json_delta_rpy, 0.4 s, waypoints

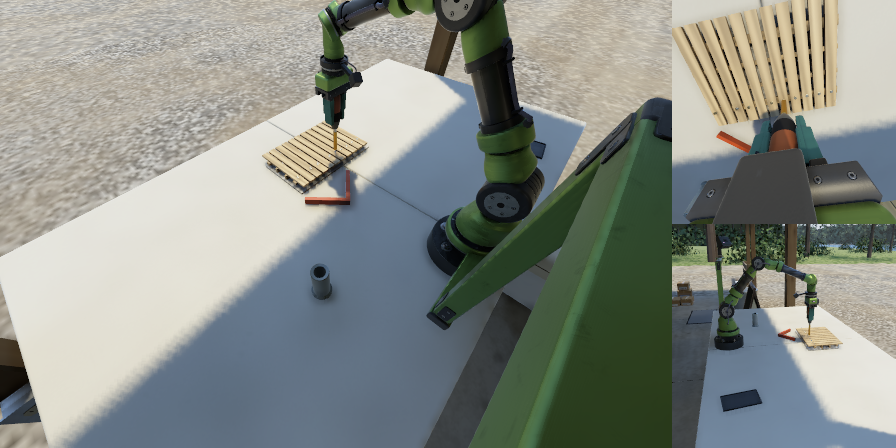R 481 -51 917, 0 -1 -100, -3 -100 1, 33. Camera 29 445 1297, 40 -44 -80, -74 -67 0

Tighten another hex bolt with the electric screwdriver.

{"arm": {"position": {"x": -0.4, "y": -0.3, "z": -2.0}, "rotation": {"roll": 0.2, "pitch": 0.0, "yaw": -0.1}, "grip": 0.25}}
